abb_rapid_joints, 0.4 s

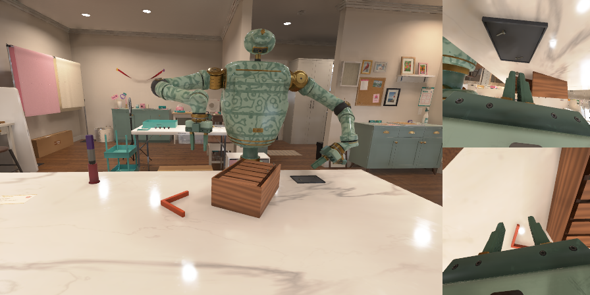R joints 65 70 -78 118 103 -97 -82, 379 -331 187, 0 0 -100, 34 94 0, 48. L joints 18 63 -49 95 133 -65 94, 326 257 79, -6 -76 -64, 99 -14 7, 6. Torso joints 390. Base. Camera 1358 -336 417, -97 11 -23, 10 99 2
T_ROB_R: MoveAbsJ [65.1,69.7,-77.9,118.0,103.1,-96.9,-82.1], vmax, fine, tool0;
T_ROB_R: g_MoveTo 47.7;
T_ROB_L: MoveAbsJ [18.5,63.2,-49.0,95.2,132.7,-64.9,93.8], vmax, fine, tool0;
T_ROB_L: g_MoveTo 6.2;
Set_torso [390.3];
Set_base [0.0,0.0,0.0];

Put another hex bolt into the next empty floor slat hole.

T_ROB_L: MoveAbsJ [26.3,68.2,-48.6,113.4,119.3,-61.0,107.2], vmax, fine, tool0;
T_ROB_L: g_MoveTo 0.2;
Set_base [-0.1,0.2,0.0];
